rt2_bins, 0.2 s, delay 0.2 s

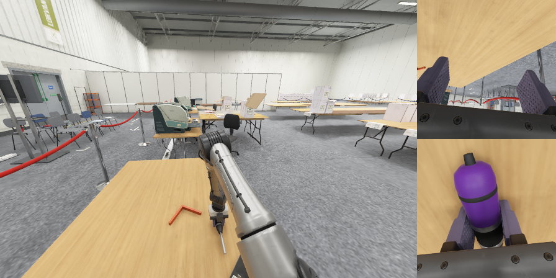R 165 -652 775, 0 0 -100, -98 -21 0, 36. L 422 293 1035, 25 -43 -87, 87 50 0, 94. Base. Head -85 19. Camera 168 -93 1441, 8 -94 -33, -100 -9 0

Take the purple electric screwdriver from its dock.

0 128 128 137 128 128 128 254 128 128 128 128 128 128 0 128 128 128 128 128
